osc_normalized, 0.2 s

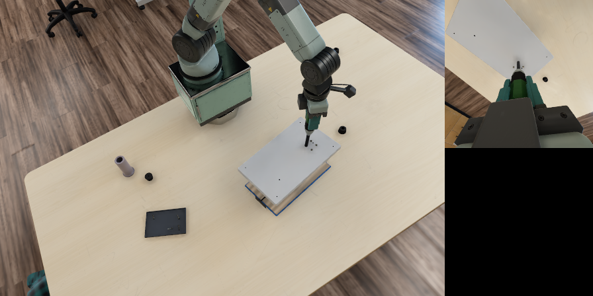R 445 128 275, 0 1 -100, -90 45 0, 31. Camera 894 -322 1084, -53 18 -83, 49 86 -13

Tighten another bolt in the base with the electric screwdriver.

[-0.002, 0.008, 0.063, 0.000, 0.000, 0.000, 0.99]
